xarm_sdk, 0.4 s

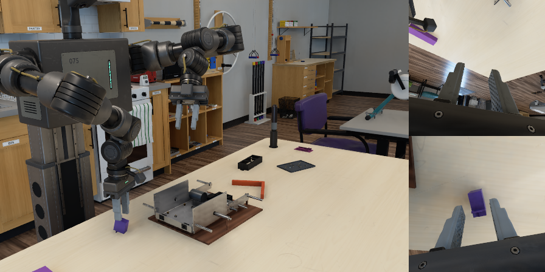R 346 -95 66, -1 0 -100, 32 -95 0, 36. L 505 36 341, 25 -52 -82, 90 43 1, 36. Base. Camera 1217 -822 602, -58 77 -26, 80 60 -2
right.set_servo_cartesian([345.9, -94.6, 65.8, -179.8, 0.3, 18.7])
right.set_gripper_position(281)
left.set_servo_cartesian([505.3, 35.6, 341.3, 179.6, 35.1, 115.0])
left.set_gripper_position(275)
base.move(0.0, 0.0, 0.0)

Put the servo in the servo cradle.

right.set_servo_cartesian([345.8, -95.0, 42.3, -179.8, 0.2, 18.9])
left.set_servo_cartesian([505.3, 35.5, 341.3, 179.6, 35.1, 115.0])
